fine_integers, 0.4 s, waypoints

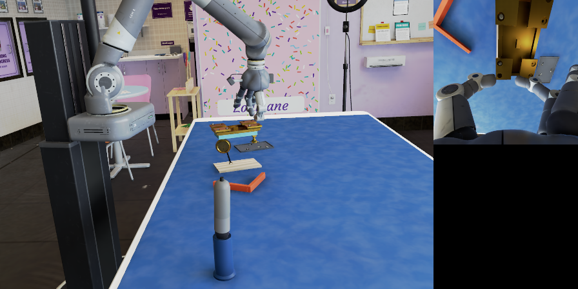R 533 170 185, -7 7 -99, -48 87 10, 35, tips 0 -31 158, 30 124 157, 0 28 160, -30 122 159. Base. Camera 780 -1210 504, -26 92 -28, 96 26 -6
53254,17001,18536,7742,-29871,-1389,3549,0,-3058,15787,3034,12428,15734,0,2822,16044,-3034,12226,15921,0,0,0

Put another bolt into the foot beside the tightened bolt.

54750,19139,21441,6420,-30231,-1264,2412,0,-2413,15586,3034,12129,16034,0,1774,15641,-3034,12127,15921,1,5,0
